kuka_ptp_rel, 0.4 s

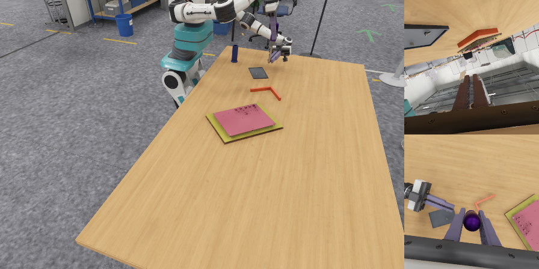R joints 101 27 -80 89 87 -98 62, 537 -109 301, 26 1 -97, 0 -100 -1, 32. L joints 56 8 -48 25 128 -91 61, 533 -22 126, -24 -97 -8, 94 -25 21, 8. Torso joints 345. Base. Camera 647 -1538 783, -26 72 -64, 94 34 0

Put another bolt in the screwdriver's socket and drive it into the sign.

R: PTP_REL {A1 -0.06, A2 5.97, A3 -1.06, A4 2.71, A5 0.54, A6 1.28, A7 -3.14}
R: GRIP(0.3)
L: PTP_REL {A1 0.45, A2 3.26, A3 -4.15, A4 8.49, A5 -2.49, A6 2.87, A7 -9.83}
L: GRIP(9.0)
